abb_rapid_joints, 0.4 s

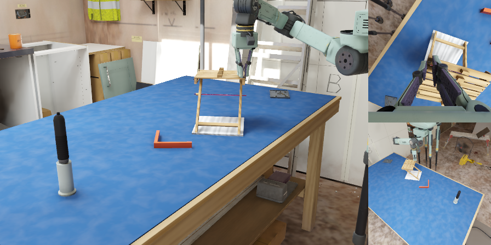R joints 28 104 -68 114 -69 105 -42, 573 208 227, 2 -2 -100, 72 69 0, 12. Torso joints 616. Base. Camera -122 1554 529, 56 -77 -32, -81 -58 -1
MoveAbsJ [28.0,104.0,-67.7,114.3,-68.5,104.8,-42.3], vmax, fine, tool0;
g_MoveTo 12.0;
Set_torso [616.1];
Set_base [0.0,0.0,0.0];

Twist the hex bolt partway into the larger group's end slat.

MoveAbsJ [27.7,103.1,-67.2,114.3,-69.2,105.6,-48.9], vmax, fine, tool0;
g_MoveTo 0.0;
Set_base [0.1,0.1,0.0];
